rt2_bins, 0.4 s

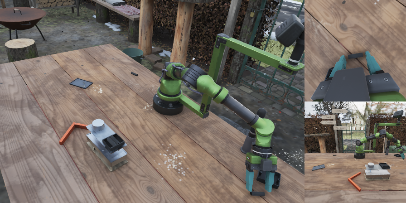R 76 600 32, 29 40 -87, 80 -60 0, 62. Camera 760 763 756, -53 -63 -56, -79 60 7

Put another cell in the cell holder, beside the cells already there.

0 128 128 119 128 128 128 88
